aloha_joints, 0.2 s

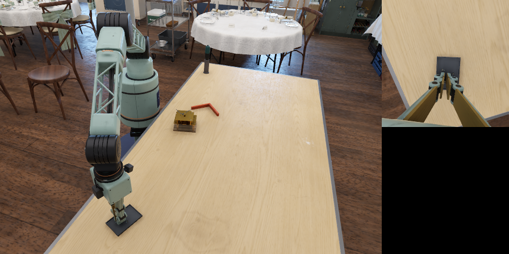R joints 91 61 62 0 56 -129, 17 -1004 27, -1 1 -100, 62 -78 -1, 6. Torso joints 50. Base. Camera 215 -1587 867, 8 80 -59, 100 -8 2
[1.581, 1.070, 1.090, -0.004, 0.983, -2.249, 0.03, 0.050, 0.000, 0.000, 0.000]

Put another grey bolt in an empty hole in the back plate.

[1.581, 1.050, 1.082, -0.003, 1.011, -2.249, 0.00, 0.050, 0.000, 0.000, 0.000]
